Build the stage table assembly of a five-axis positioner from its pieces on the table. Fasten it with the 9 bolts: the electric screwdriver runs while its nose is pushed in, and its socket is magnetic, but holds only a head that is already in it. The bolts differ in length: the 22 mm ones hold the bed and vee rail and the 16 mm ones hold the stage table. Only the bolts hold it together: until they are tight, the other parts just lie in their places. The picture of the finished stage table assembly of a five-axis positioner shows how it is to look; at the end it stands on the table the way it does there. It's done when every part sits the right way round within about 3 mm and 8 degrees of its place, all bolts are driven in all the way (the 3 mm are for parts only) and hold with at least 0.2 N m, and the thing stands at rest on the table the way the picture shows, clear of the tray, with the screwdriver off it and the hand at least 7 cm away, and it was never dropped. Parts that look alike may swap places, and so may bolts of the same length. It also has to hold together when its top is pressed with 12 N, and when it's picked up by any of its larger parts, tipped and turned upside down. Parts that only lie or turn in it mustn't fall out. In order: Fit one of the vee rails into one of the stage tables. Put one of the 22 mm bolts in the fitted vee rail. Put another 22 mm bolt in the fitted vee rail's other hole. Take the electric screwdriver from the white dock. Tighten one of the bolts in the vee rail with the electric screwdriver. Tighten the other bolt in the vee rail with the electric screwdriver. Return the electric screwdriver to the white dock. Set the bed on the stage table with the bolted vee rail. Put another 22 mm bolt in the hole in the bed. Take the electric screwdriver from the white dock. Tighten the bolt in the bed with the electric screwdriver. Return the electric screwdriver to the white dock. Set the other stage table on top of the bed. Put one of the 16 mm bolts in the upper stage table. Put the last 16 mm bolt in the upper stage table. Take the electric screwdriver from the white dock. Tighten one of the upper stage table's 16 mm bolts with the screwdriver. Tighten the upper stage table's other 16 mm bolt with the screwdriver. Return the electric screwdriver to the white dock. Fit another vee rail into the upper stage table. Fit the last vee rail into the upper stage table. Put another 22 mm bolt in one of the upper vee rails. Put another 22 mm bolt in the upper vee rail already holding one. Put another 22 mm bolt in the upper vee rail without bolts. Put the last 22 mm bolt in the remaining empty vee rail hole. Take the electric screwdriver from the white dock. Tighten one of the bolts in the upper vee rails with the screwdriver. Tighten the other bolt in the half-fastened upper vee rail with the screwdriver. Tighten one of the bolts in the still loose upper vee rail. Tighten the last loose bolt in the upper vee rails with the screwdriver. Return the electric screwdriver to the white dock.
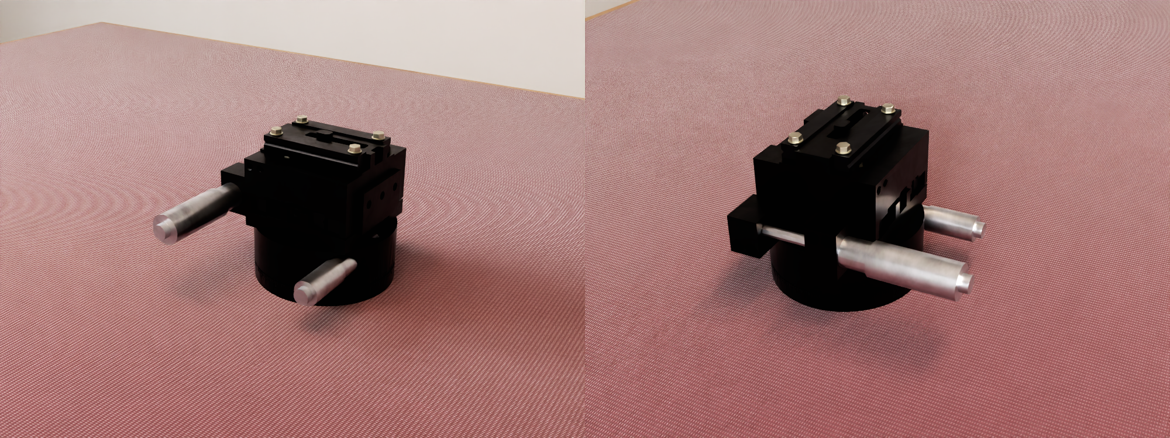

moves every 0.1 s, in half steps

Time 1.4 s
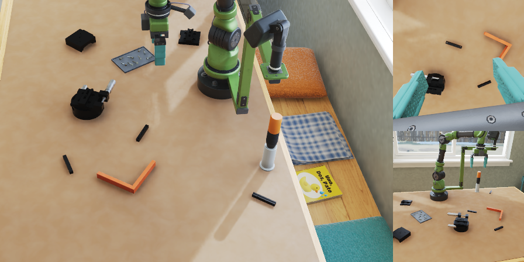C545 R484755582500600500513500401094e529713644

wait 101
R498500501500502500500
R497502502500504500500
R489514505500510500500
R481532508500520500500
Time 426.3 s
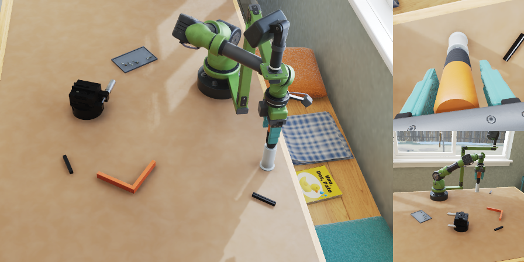C545 R568808556500600500513500401060e504746600

R448490494
R438492493e463498527
R434494491
R430496489
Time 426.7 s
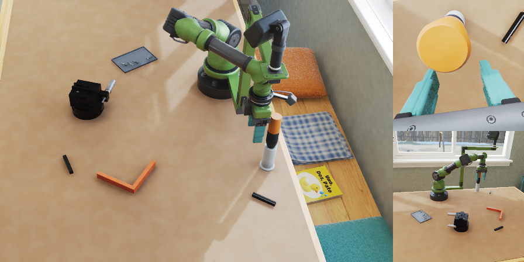C545 R558806555500600500513500401060e497745606

R430496489
R433496490e470502527
R438496491
R454498492
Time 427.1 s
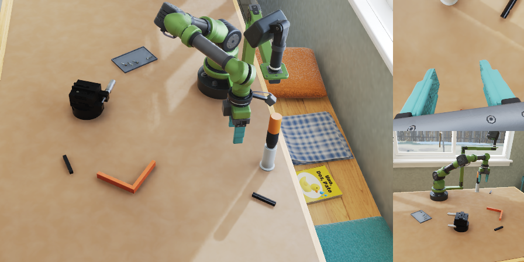C545 R541805552501600500513500401060e491745612

R471498496
R487500499
R496500501
hold
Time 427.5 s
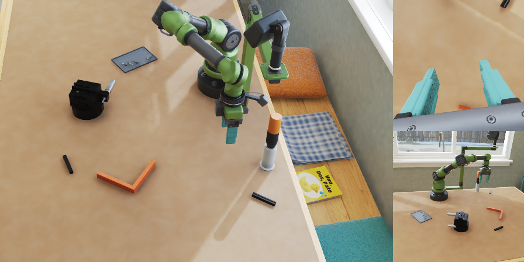C545 R537805552500600500513500401060e490744614

hold
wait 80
R502498499
R506494494499502498500
R517494482497502492505
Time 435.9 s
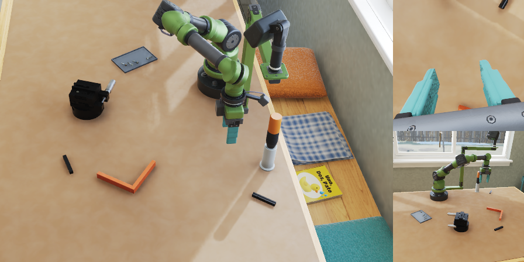C545 R538804551501600500512499401060e490744613

R533498466494500484500e499526477
R549508448491490482518
R561522433487478484500
R565536428487464492526
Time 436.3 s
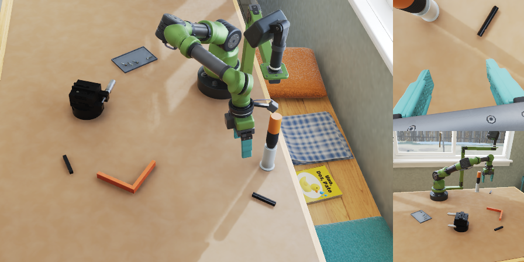C545 R548806541512599495520492402076e492751605

R563546429487450502500e549542433
R559554437488438511500
R552560448491432518500
R547566462492432524500
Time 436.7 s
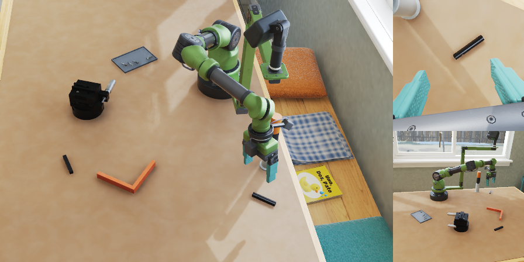C545 R561819526507599492564489424088e505758592

R540574473496436527500e566530458
R529578486497446524505
R517576493498464516500
R508560497498482508500
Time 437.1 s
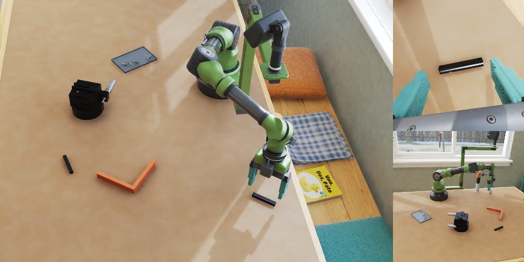C545 R567836524496600491587500450088e516764585

R503536498
R502516499500498500500
R500506500500500500497
hold
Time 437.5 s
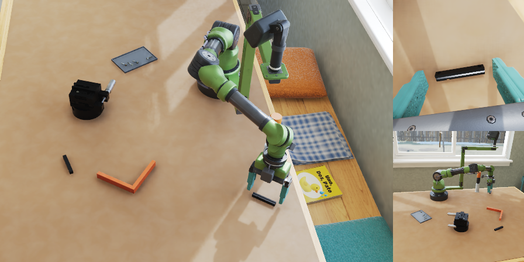C545 R567839524495599491587500451093e517767584

hold
hold
hold
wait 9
R500504500
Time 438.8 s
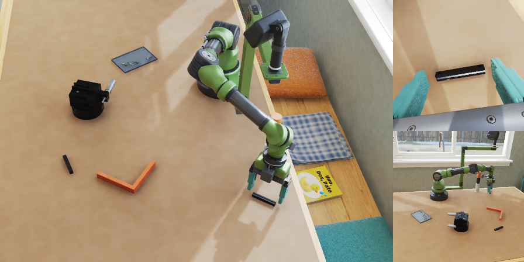C545 R567839524495599491587500451090e517767584

R500510500
R500514500
R503516501
R503514501
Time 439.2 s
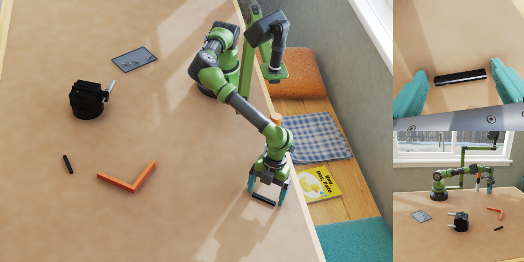C545 R567842524495599491587500451090e517768583

R500510500
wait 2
R500500500500500500460
R500500500500500500460
R500500500500500500460
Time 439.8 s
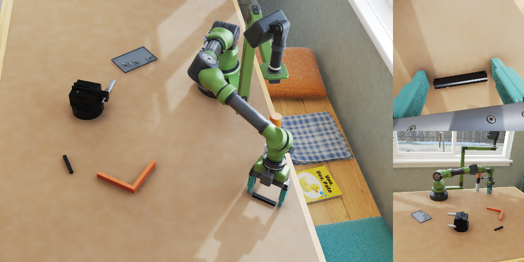C545 R567843524495599491587500451090e517769583

hold
R500498500500500500460
R500500500500500500490
R500500500500500500490e497506499
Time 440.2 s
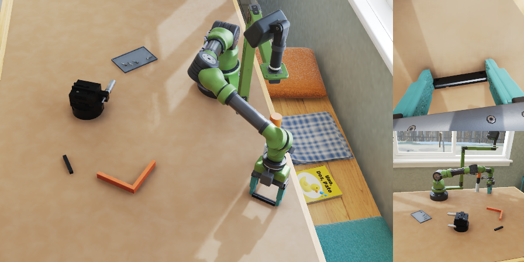C545 R567843524495599491587500451074e517769583

R500500500500500500490
hold
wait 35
R500498500
R500492500
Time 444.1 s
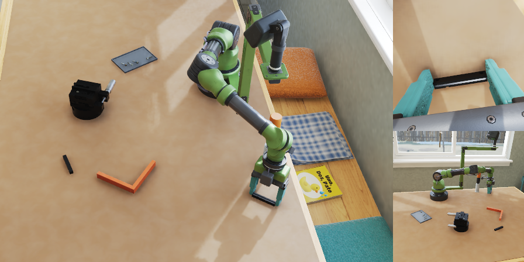C545 R567843524495599491587500451074e517769583

R497484499
R489466502503500501500
R481446503506504498500
R462436508512508497500
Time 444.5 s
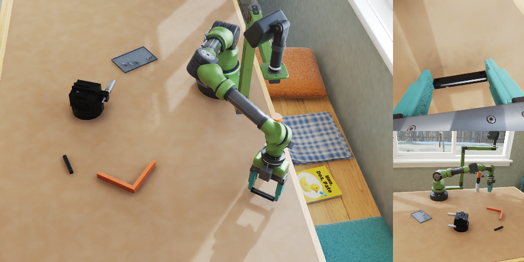C545 R565836524495600493587501450074e516765585

R441434513519510497500e478472517
R425436517524512493500
R416444522528516491500
R411452526529520490500
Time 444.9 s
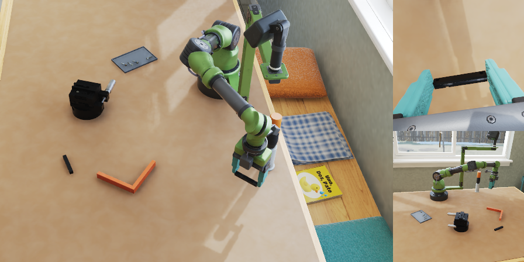C545 R550822528500600510582505443074e510759589

R411460528530522487500
R410462531530524484500e467498515
R410464534529524483500
R410470534528526481500
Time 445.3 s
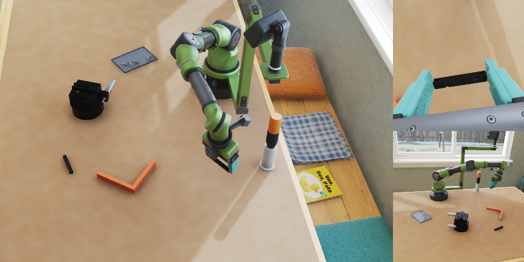C545 R530814534515594530572510431074e503758593

R412474535527530479500
R415476538523532477500
R419478540520532477500
R420480542520532477500
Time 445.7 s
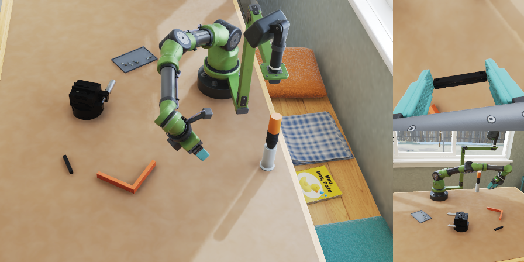C545 R512808542539583539556512418074e495759598

R422482542518532476500e451518531
R424484541513534477500
R427484542512536475500
R432484543509538474500
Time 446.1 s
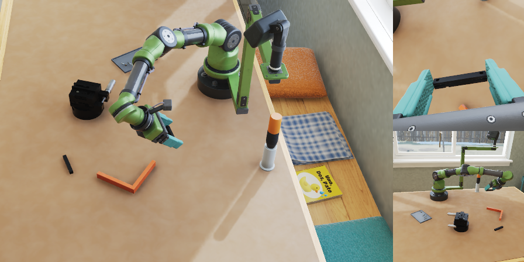C545 R497805550560572535538513409074e484762606

R434486542508538476500
R436486541504540478500
R437488540502540477500
R441490542500542478500
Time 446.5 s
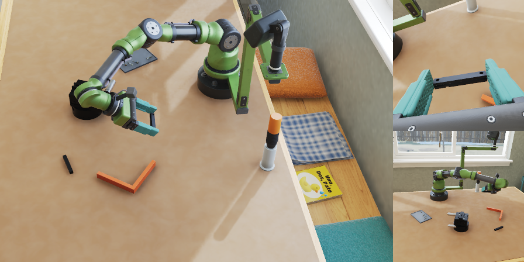C545 R481801560582556514508512401074e473764620

R442490543500542478500
R441492544498544479500e461510596
R439496546495546482500
R439498548493548483500
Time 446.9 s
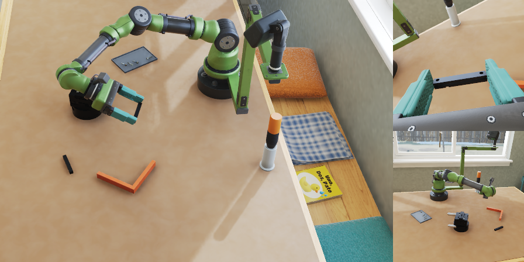C545 R468800570589543484477511403074e465766640

R439498548494548484500
R440498550493550486500
R439496553489552488500
R439498553489554491500e515496613
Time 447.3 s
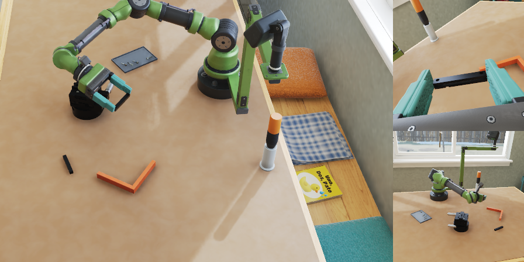C545 R455799581580531449444510418074e464765663

R440500554490556492500
R441502559488558493500
R439506563487562494500
R439508570487566499500
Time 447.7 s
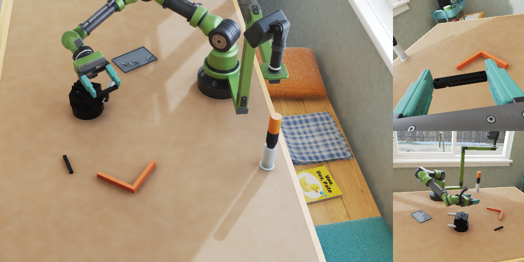C545 R442800594551521417414508449074e471763687

R437510576488568501500e566498605
R439514577488568503500
R442520575489566505500e566500576
R451526567493556507500e553492551
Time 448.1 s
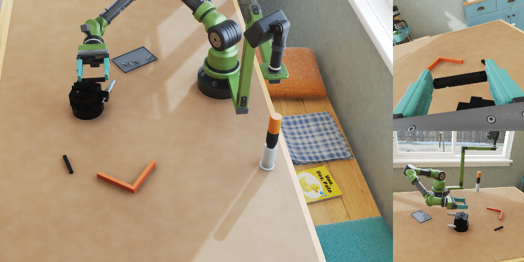C545 R431802608510514401400504491074e486763707

R457532555496546505500e536496532
R471536539498532504500e519504518
R484538523498518504500e506508508
R492530510498508501500
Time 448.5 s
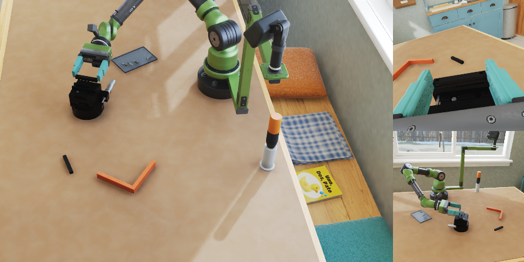C545 R423809619479511403402501521074e491764712

R498518504e495502496
R498508501
R500502500
hold
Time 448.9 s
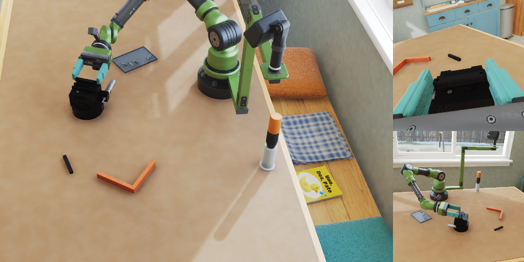C545 R422813620477511403403501523074e490764711

hold
hold
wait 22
R500500500500502500500
R500502500e498492494
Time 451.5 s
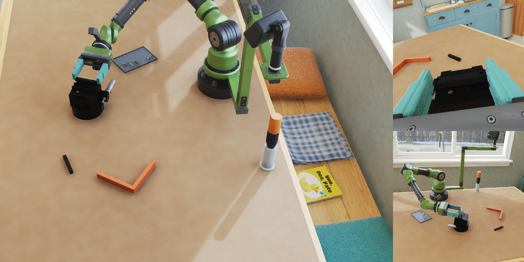C545 R423813620476511403403501524074e490764712

R499506503
R499508503e494492492
R500508500
R499506496e493492490
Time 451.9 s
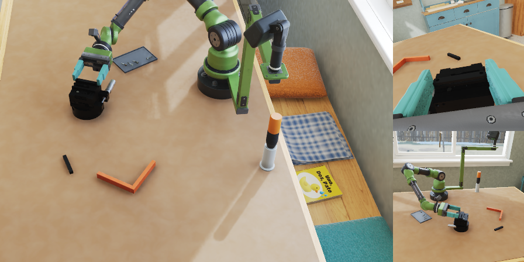C545 R423815620476511403403501524074e489763710

R499506498
R499504498e493490490
R499504498
R500504500e493492490
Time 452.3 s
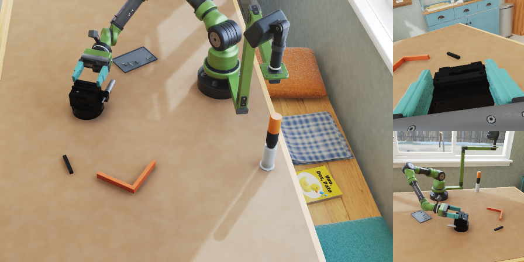C545 R422816619476511403403501524074e488761708

R498504501
R500506500e493492490
hold
hold
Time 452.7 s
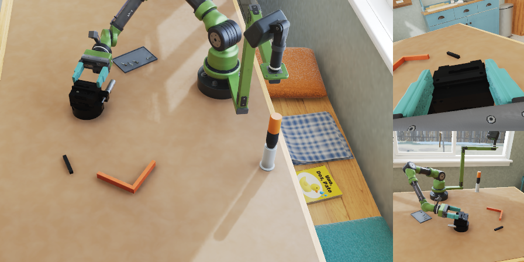C545 R422816619476511403403501524074e486760706

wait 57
R500502500501500502514
R500502500501500502510
hold
hold
hold
hold
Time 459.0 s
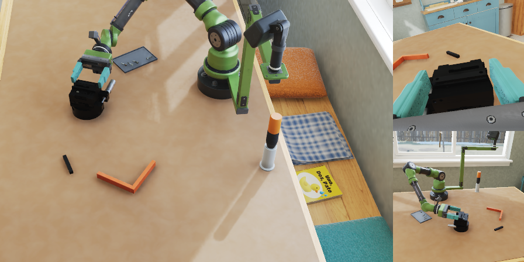C545 R422817619476511404403500524084e487760706

hold
R500494500
R500486500e499480488
R499474496502496503500
R498464487507492507500e498458468
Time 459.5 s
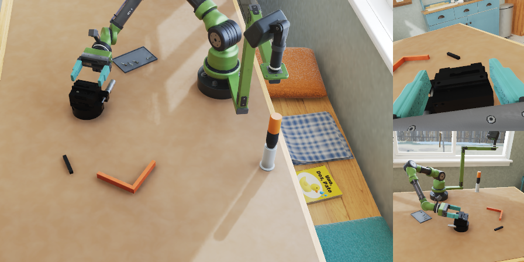C545 R422814619477511403403499523084e487756704

R497460471514482517500
R497466452524468529504
R496476440531460539500
R495486436533456543500
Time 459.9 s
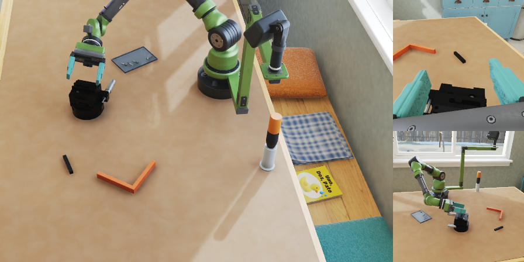C545 R422807610494525403403477500086e483748693

R494494434536454543500
R496498433537452545500
R496502433536452546500
R493506432536454546500
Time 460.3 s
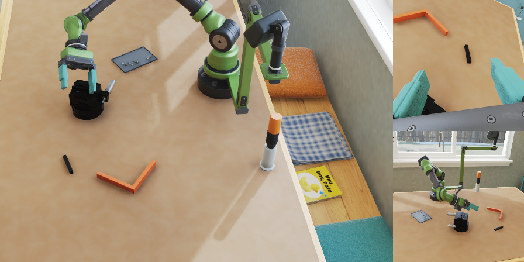C545 R421806597513548413419455463088e477746675

R493510432537454545500
R494512430537454545504
R494516430536454546500
R494522430534454544500
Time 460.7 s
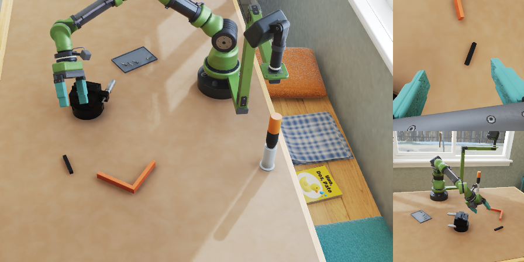C545 R419809580518578440461449423088e473746654

R495526431537454545500
R497530430536454546497
R495538431536454546500
R493550432536454546500
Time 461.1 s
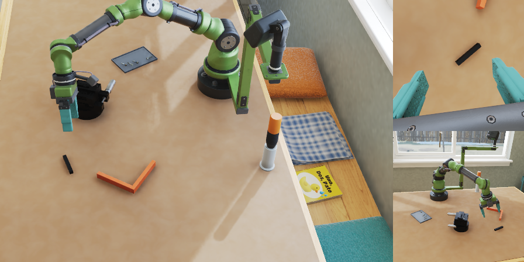C545 R418816565506595468507468405092e474750633

R494562437533456543507
R493574442530460538500
R496576455523470530500
R500570471513482520500
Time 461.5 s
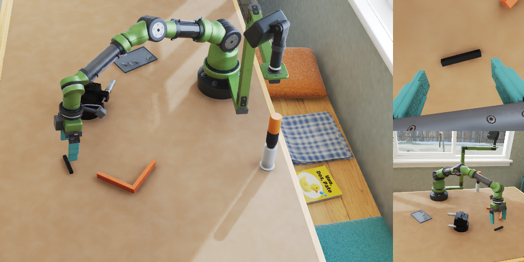C545 R417828554487598488538494408089e478759615

R501554490506492508500
R500534500
R499518503
hold
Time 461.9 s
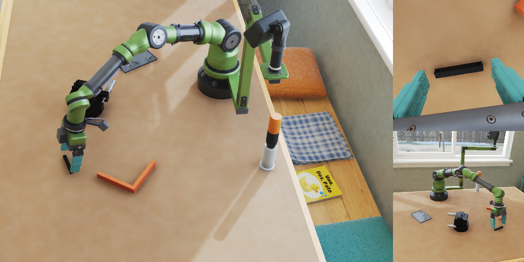C545 R417839552481598491543500410089e478762613

R500502500
hold
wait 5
R500502500501500502500
R500506500
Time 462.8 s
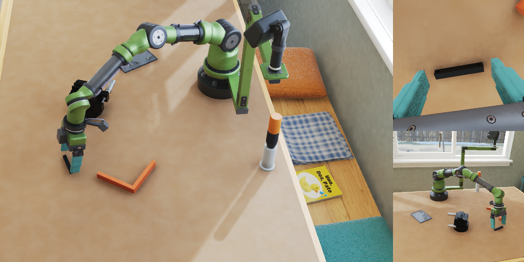C545 R417839552481598491543500410089e478763613

R500510500
R499516498
R499518498
R498512501
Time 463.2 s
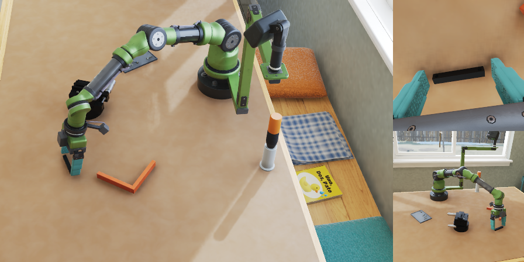C545 R417842552481598491543501410089e478764613

R498506501
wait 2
R500500500500500500460
R500500500500500500460
R500500500500500500460
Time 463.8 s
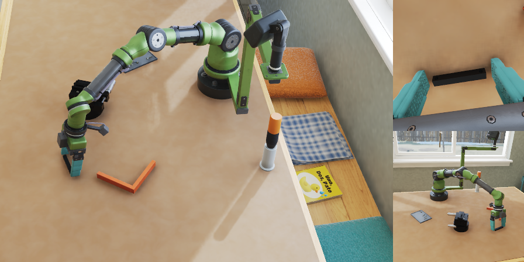C545 R417843552481598491543500410089e477765613

hold
R500500500500500500460
R500500500500500500490
R500500500500500500490
R500500500500500500490
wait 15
R500496500
